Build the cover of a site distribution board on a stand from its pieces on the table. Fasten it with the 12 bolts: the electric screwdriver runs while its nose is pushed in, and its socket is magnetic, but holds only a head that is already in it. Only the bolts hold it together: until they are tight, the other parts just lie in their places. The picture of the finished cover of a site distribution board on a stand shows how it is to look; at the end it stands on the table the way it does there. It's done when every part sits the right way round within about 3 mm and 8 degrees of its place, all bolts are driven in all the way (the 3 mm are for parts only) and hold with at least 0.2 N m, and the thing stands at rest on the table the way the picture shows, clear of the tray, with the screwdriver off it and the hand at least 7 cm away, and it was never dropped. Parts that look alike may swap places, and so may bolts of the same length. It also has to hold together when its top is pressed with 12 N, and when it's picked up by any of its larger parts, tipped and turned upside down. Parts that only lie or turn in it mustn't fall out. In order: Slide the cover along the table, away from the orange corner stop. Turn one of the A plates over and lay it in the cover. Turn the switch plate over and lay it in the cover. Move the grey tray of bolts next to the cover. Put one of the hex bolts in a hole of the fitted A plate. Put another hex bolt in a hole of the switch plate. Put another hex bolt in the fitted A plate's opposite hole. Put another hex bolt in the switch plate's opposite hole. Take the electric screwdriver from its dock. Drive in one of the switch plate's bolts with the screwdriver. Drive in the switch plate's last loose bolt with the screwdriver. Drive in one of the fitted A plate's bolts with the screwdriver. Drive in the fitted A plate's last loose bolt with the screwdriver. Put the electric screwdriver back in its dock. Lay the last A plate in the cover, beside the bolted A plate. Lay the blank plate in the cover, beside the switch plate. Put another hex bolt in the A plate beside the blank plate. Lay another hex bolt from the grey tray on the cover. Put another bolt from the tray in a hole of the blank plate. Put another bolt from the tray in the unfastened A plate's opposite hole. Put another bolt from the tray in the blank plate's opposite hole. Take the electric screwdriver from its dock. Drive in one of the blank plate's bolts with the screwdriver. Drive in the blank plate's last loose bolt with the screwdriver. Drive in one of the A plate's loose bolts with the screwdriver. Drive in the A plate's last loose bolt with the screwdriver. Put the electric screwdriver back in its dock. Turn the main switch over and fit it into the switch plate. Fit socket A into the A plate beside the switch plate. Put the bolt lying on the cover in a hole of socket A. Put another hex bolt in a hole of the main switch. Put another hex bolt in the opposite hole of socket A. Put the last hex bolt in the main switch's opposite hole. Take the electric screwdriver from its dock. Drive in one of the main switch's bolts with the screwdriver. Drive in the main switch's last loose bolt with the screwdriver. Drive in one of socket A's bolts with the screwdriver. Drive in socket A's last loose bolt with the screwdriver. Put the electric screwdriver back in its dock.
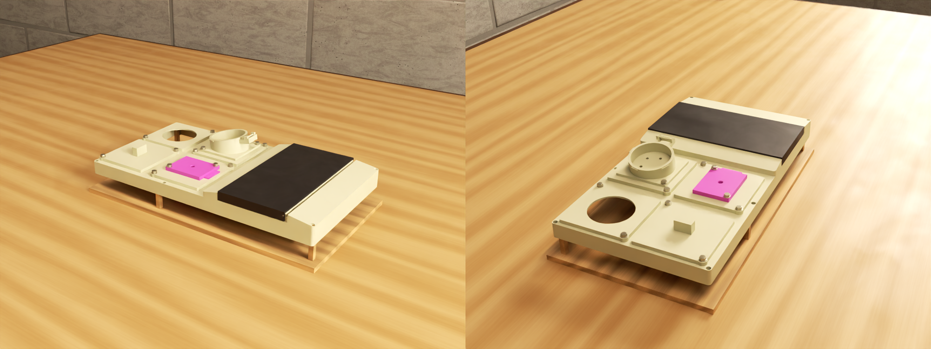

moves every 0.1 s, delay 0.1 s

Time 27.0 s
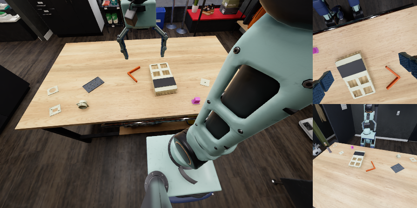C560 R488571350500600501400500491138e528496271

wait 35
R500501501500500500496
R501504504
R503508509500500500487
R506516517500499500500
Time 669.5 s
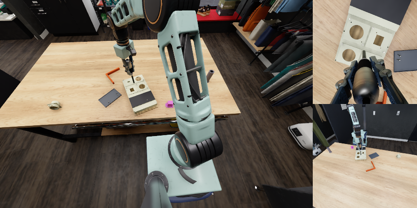C560 R457623385499600499449499414031e508520321

hold
R500500501
hold
R500500501
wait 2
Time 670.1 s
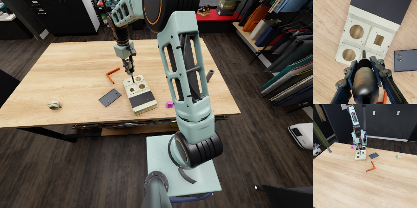C560 R457623385499600499449499414031e508521321

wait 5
R501500500
R501502500
R500502500
R500503500
R500504500
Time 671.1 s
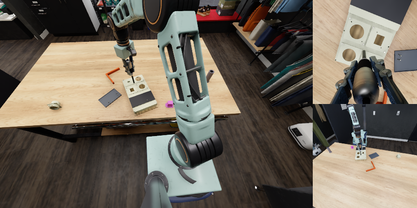C560 R457623386498600500449499414031e508521321

hold
R501503499
R501504499
hold
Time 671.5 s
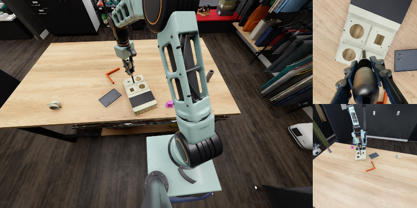C560 R457624386498600500449499414031e508521321

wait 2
R501504500
hold
R500504500
R500504499
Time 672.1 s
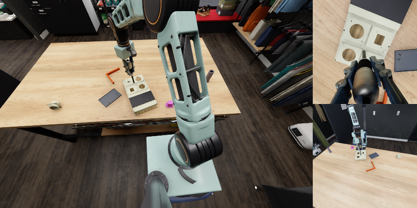C560 R457624386498600500449499414031e508521322

R500504499
hold
hold
R500504500
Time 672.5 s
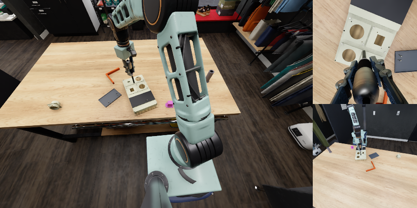C560 R457624386499600500449499414031e508521322

hold
R501504500
hold
hold
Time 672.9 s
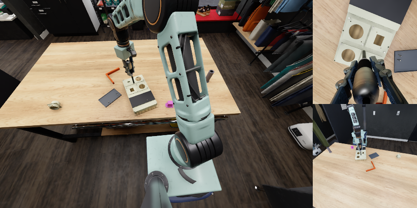C560 R457625385498600499449498414031e508521322

R501504501
hold
hold
R501504500
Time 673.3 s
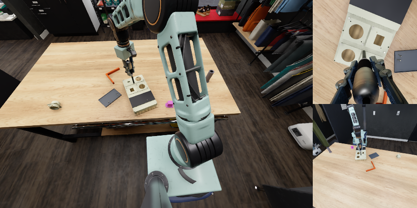C560 R457625386498600499449498414031e508521322

hold
hold
hold
R501504501
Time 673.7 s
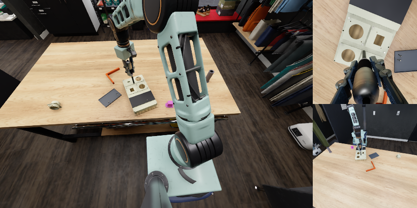C560 R457625386498600499449498414031e508521322

hold
hold
R501504500
hold
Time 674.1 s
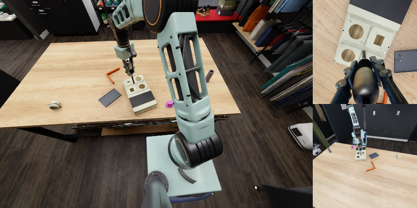C560 R457625386498600499449498414031e508521322

hold
R501504501
hold
hold
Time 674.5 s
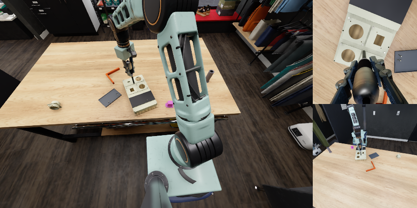C560 R457625385498600499449498414031e508521322

hold
hold
Re496499497
hold
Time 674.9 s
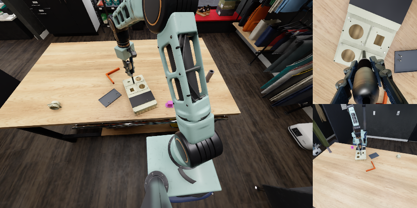C560 R457625386498600499449498414031e508521322

hold
R501504500
hold
hold
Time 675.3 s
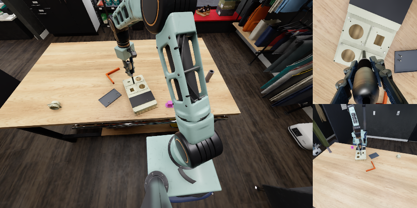C560 R457626386498600499449498414031e507521322

R501504501
hold
hold
R501504500
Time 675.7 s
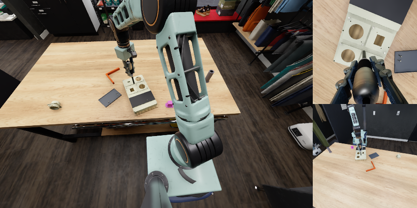C560 R457626386498600499449498414031e507521322

hold
hold
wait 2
R501505501
hold
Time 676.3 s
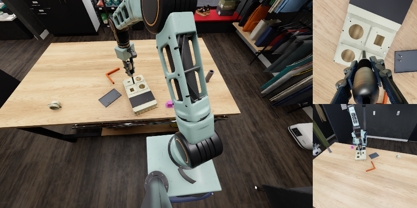C560 R457626385498600499449498414031e507521321

R501504501
hold
hold
hold
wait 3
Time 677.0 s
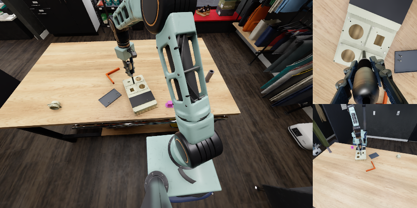C560 R457626386498600499449498414031e507521322

hold
hold
R501501501
R500498501
R497498500501501496500
